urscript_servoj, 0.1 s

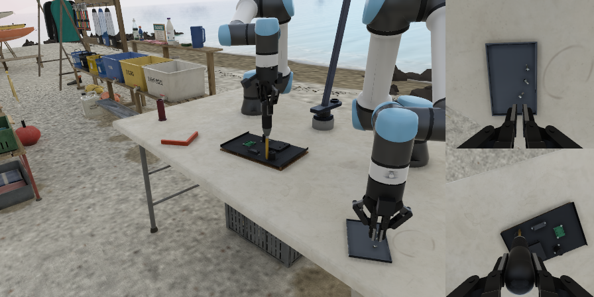R joints 40 21 83 103 90 55, 459 85 228, 0 0 -100, -26 -97 0, 36. L joints -32 22 108 130 90 2, 605 606 63, 0 -1 -100, -56 83 -1, 8. Camera 1263 898 590, -54 -73 -41, -79 61 -6
servoj([0.6930, 0.3622, 1.4458, 1.8008, 1.5728, 0.9548]) # right
rq_move(147) # right
servoj([-0.5640, 0.3898, 1.8821, 2.2676, 1.5632, 0.0304]) # left
rq_move(230) # left

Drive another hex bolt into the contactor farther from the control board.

servoj([0.6929, 0.3604, 1.4591, 1.8138, 1.5731, 0.9547]) # right
rq_move(193) # right
servoj([-0.5647, 0.3843, 1.8911, 2.2728, 1.5630, 0.2915]) # left
rq_move(228) # left
